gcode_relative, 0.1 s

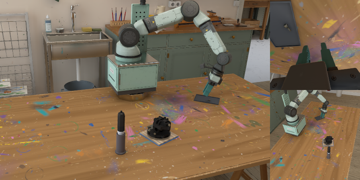R 266 358 87, -15 -30 -94, 87 -50 2, 30. Camera 1626 -619 775, -86 34 -39, 35 94 4

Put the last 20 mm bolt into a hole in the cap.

G91 G1 X-10.5 Y15.6 Z-5.8 A-2.8 B1.4 C2.2 S29.7
